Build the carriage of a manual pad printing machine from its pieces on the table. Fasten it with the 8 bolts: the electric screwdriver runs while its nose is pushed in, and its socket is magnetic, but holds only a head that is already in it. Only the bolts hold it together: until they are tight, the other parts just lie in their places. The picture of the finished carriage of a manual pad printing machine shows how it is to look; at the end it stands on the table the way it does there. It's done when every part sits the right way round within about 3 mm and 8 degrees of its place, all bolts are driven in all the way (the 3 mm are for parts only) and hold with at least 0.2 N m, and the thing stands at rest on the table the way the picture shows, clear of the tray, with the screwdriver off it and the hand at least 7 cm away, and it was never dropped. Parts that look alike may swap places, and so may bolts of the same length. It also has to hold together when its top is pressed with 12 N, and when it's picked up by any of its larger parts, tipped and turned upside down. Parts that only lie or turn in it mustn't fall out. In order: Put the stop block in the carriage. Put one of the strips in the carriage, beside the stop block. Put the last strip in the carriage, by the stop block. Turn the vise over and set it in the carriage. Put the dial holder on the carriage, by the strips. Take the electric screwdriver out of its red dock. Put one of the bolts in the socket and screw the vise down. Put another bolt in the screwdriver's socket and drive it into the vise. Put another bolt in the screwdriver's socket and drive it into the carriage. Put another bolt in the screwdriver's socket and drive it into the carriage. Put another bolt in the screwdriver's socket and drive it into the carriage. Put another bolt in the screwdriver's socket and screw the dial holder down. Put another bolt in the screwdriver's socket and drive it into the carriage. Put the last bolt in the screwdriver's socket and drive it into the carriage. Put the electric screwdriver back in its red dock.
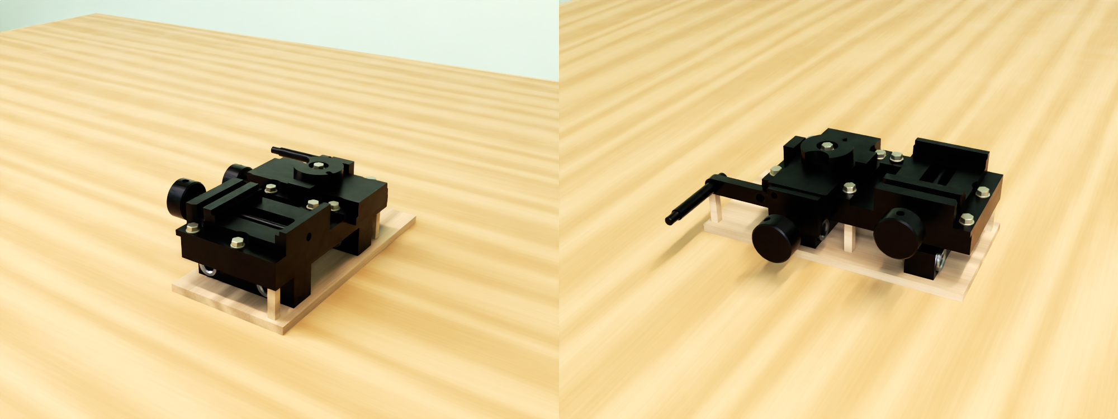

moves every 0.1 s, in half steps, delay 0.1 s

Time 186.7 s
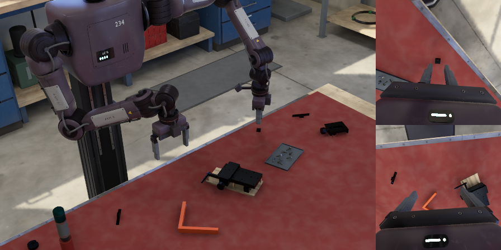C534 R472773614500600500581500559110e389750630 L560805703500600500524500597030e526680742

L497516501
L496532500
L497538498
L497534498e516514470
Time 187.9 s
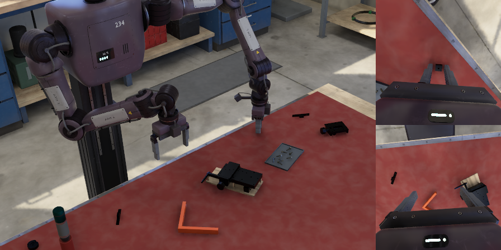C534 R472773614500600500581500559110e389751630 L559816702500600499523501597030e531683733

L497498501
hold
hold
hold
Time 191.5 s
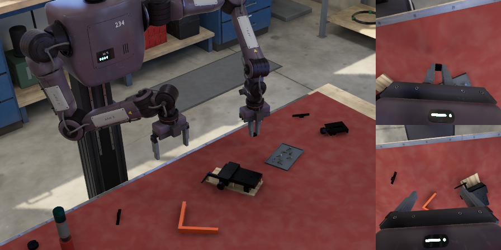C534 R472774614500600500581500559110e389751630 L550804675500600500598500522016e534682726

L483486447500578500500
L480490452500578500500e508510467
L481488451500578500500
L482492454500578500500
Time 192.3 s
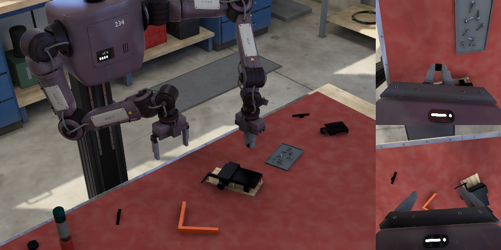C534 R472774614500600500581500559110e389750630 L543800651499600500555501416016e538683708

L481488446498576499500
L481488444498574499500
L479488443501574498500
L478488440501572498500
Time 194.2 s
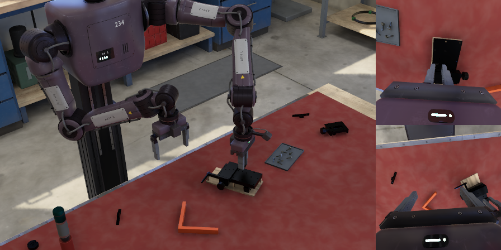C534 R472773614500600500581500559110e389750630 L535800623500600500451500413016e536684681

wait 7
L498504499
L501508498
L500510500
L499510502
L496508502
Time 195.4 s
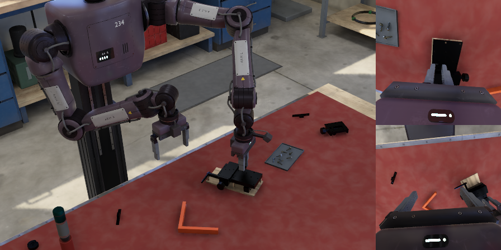C534 R472773614500600500581500559110e389750630 L535802623500600500451500413016e535685680

L497506501
L497506501
L494506501
L494504501
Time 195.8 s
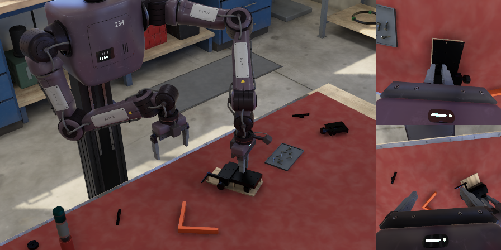C534 R472773614500600500581500559110e389750630 L535804623500600500451500413016e535686679

L496504500
hold
hold
hold
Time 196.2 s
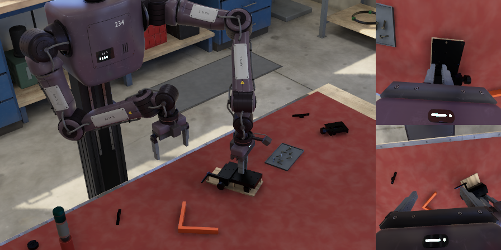C534 R472773614500600500581500559110e389750630 L535805623500600501451501413016e535687679

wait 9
L497500501500500500515
L497500501500500500511
hold
hold
hold
hold
L497496501
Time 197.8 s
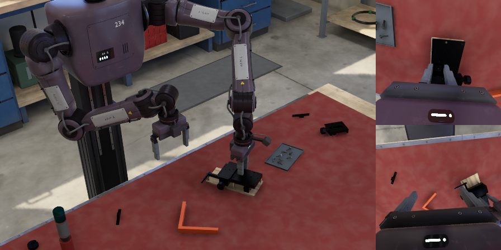C534 R472773614500600500581500559110e389750630 L535806623500600501451500413027e535687679

L497484501
L497468501
L497454501
L497450501
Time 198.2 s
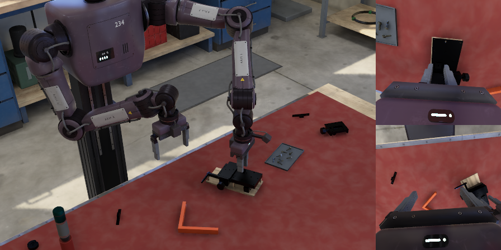C534 R472773614500600500581500559110e389750630 L535801623500600500451500413027e535685680

L496466500
hold
hold
hold
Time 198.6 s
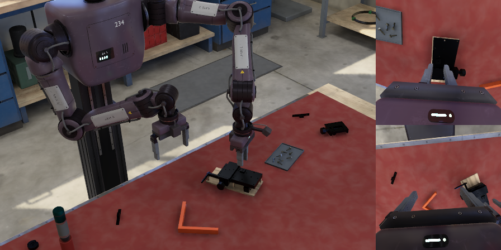C534 R472773614500600500581500559110e389750630 L534796623500600500451500413027e536682682

hold
hold
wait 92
B500501500
B500506500
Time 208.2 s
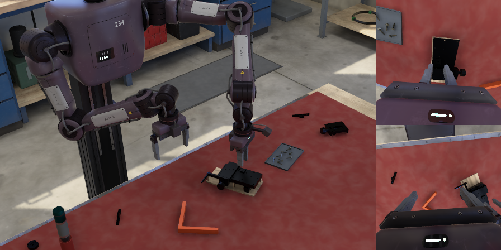C534 R472773614500600500581500559110e389750630 L535796623500600501451501413027e536682682

B499515500
L501498503 B499525500
B499534500
B499542500
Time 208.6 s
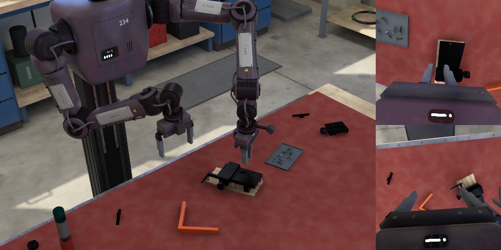C534 R480773620501600500581499559110e397750636 L542795629500600501451501413027e544682689

B498548500
B498552500
B498554500
B498555500
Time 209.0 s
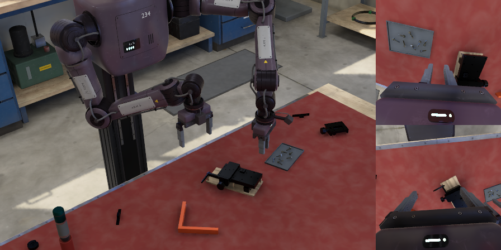C534 R498773634500600500581500559110e415750650 L560796643500600500451500413027e562682703

B498554500
B498552500
B498547500
B499542500
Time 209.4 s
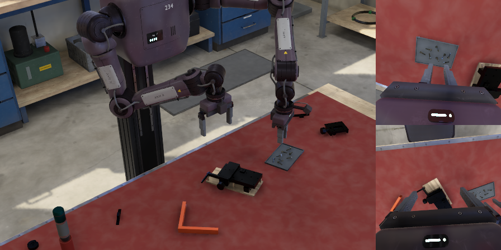C534 R517773649500600500581500559110e433750664 L579796658500600500451500413027e580682717

B499536500
B499527500
B499518500
B500508500
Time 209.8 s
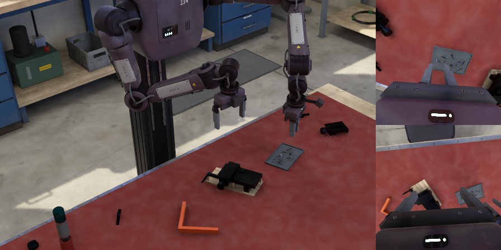C534 R527773656500600500581500559110e443750672 L589796665500600500451500413027e590682724

hold
hold
hold
hold
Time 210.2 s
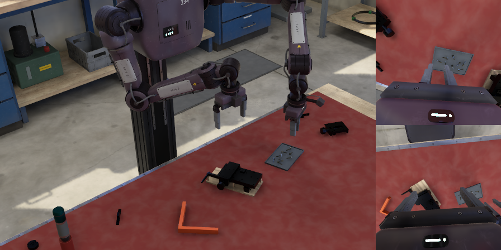C534 R526773656500600500581499559110e443750672 L588795665500600501451501413027e590682724

hold
hold
hold
hold
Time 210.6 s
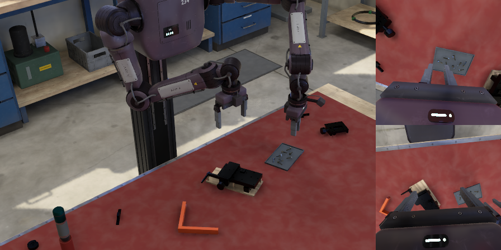C534 R527773657500600500581500559110e443750672 L589796666500600500451500413027e590682725

hold
hold
hold
hold
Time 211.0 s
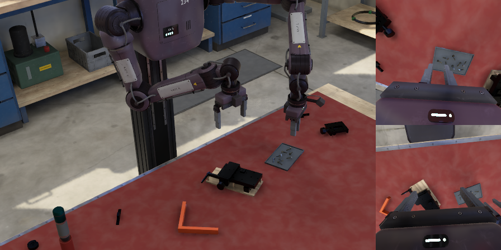C534 R527773656500600500581500559110e443750672 L589796665500600500451500413027e590682725

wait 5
R498498499
R500500493497500498500
R504502482489500495500
R507504469483500494500
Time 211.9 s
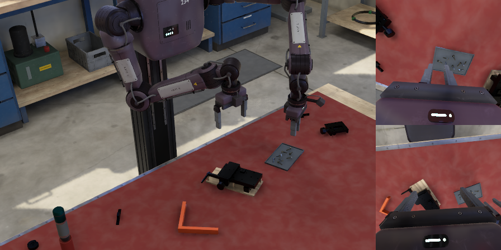C534 R527774655501600498581500559110e443750670 L589796665500600500451500413027e590682725

R510504457477498491500
R515504446472496488500e488496455
R518502436469496486500
R519502430468494483500
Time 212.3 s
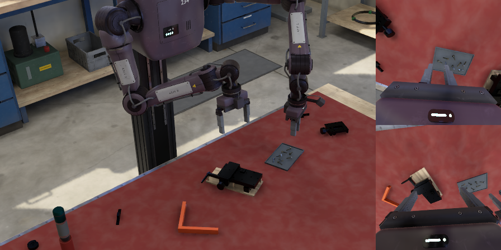C534 R530775646507598482580505560110e440749663 L589796665500600500451500413027e590682725

R518502424468492480500
R516502421466490479500
R510502419468486480500
R501504418474484482500e462458420
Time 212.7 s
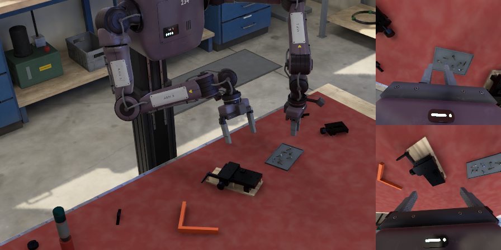C534 R535775630522588459578509562110e434745646 L589796665500600500451500413027e590682725

R489510418479484485500
R474516416487484490500e452440421
R456520415494486494500e449432426
R434522413501490498500e442424434
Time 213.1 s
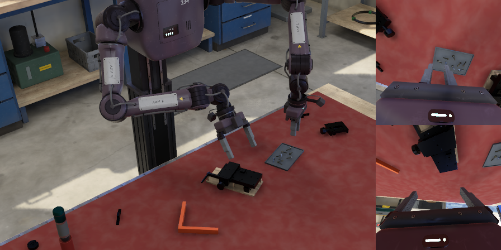C534 R532779609538577449570512571110e421729623 L589795665500600500451500413027e590682725

R410526410507496504500e437420442
R387524412514502508500e437418454
R368520417519510511500e434416466
R352512424523518512500e434416478
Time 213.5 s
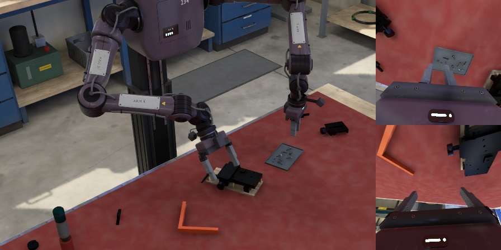C534 R514784591537580454568510573110e410715615 L589796665500600501451501413027e590682725

R341504433527526514500e436420489
R333498447528532515500e439428500
R333490463529536513500e441436508
R339484479530540512500e446444516
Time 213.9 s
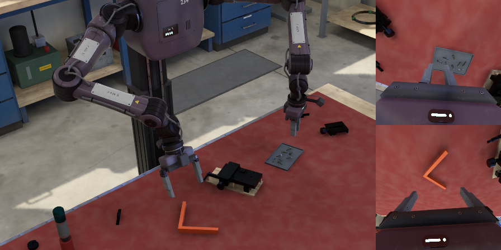C534 R475785575519593467582504557110e390693613 L589795665500600501451501413027e590682725

R350480495529544511500
R367478507526544507500e458460523
R384480518525542506500
R402478522523538505500
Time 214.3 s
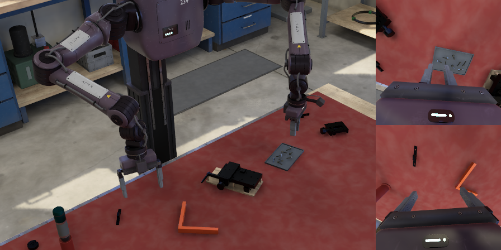C534 R443781574505599484596500528110e378684620 L588796665500600501451501413027e590682725

R421480526521532504500
R439484523515526502500
R454488521511522502500
R472492516509514501500
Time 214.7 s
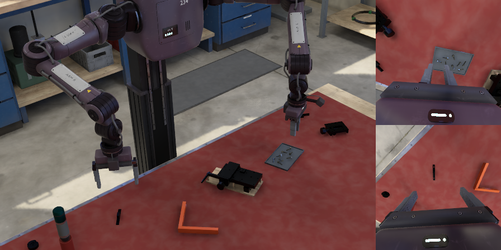C534 R426777579501600497600500504110e372681625 L588795665500600501451501413027e590682725

R488494509504506500500
R497496505
R501498503
hold
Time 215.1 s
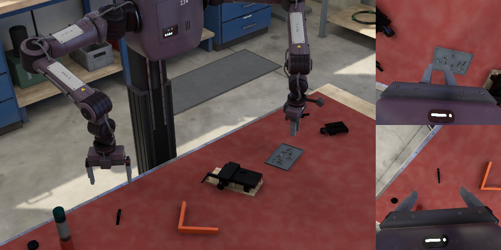C534 R423777581500600501600500499110e372680626 L588795665500600501451501413027e590682725

hold
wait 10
R501500503500502500460
R500516504500502500460
R501536505500500500460
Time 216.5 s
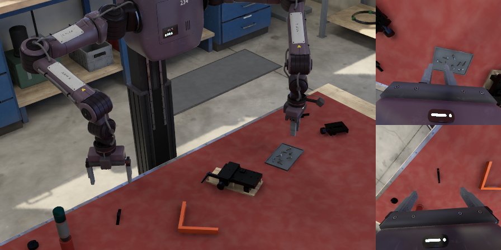C534 R424778581500600501600500499110e372681626 L588795665500600501451501413027e590682725

R499560506
R497576505500500500460
R498578503499500502460
R502570501497500501460
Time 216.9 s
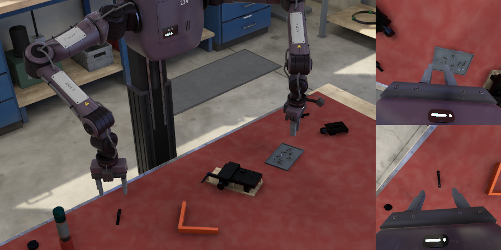C534 R423794581500600501600500499054e376685622 L588795665500600501451501413027e590682725

R502554501498500499467
R501536503
R501518503
hold
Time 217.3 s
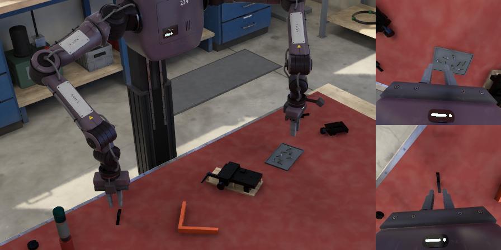C534 R424803581500600501600500499021e378688620 L588795665500600501451501413027e590682725

hold
hold
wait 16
R500510504
R500528504
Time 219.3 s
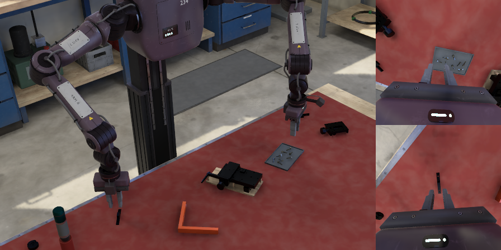C534 R424803581500600500600500499021e379689620 L588795665500600501451501413027e590682725

R501538503
R499538502
R499532502
R502522501
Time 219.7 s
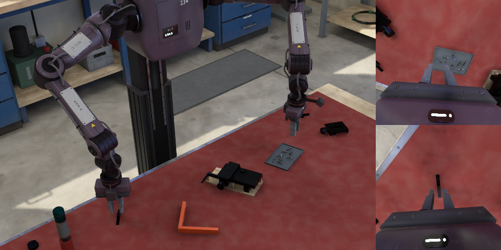C534 R424812581500600501600500499021e382693619 L588795665500600501451501413027e590682725

R503510499
hold
R499500502
R501498503500500500479
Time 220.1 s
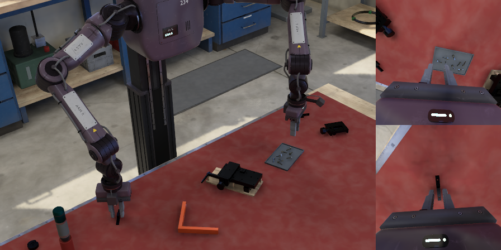C534 R424814581500600500600500499021e383694618 L588795665500600501451501413027e590682725

R501498503
hold
hold
hold
hold
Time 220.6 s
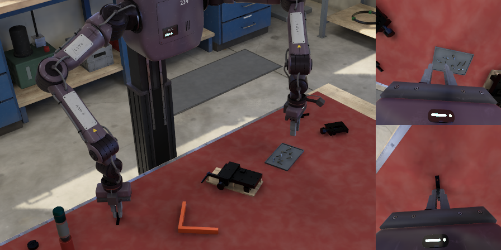C534 R424814581500600501600500499007e383694618 L588795665500600501451501413027e590682725

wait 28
R501496503
R506476506497498501500
R515454509497494501500
R537454520500480500500
R560466532502464501500e518496485
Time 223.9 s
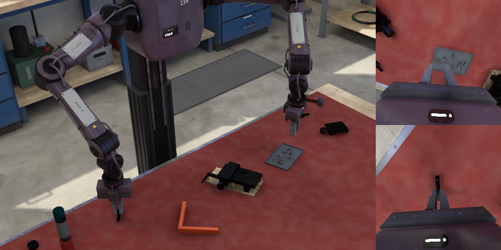C534 R427808582500600499600500503007e381691619 L588795665500600501451501413027e590682725

R572478539502454501500
R572484539500450500500
R569488537500446500500
R568486535500444500500
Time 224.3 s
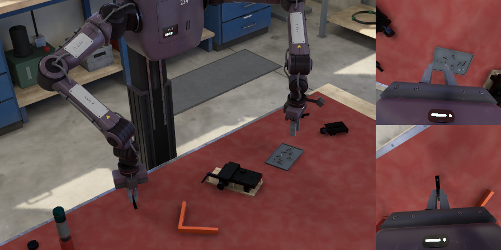C534 R442804590500600500592500538007e387693615 L589796665500600501451501413027e590682725

R566488538500442500500
R567490541500438500500e545510476
R567492541500438500500
R566490538500438500500
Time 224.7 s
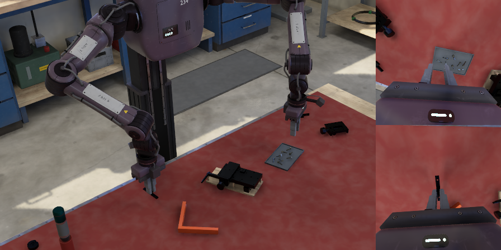C534 R457802598500600500565500576007e395695611 L589795665500600501451501413027e591682725

R564490537500436500500
R562490533500436500500
R563490531500436500500
R566488531500436500500e567500482
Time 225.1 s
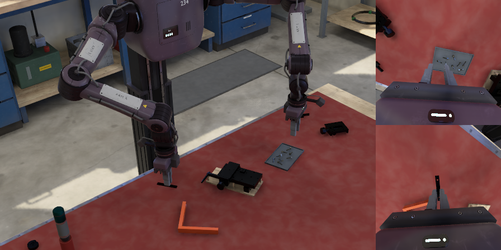C534 R471800605500600500522500598007e407697607 L589795665500600501451501413027e591682725

R566488534500438500500
R566488534500438500500
R567488536500438500500
R566490538500440500500
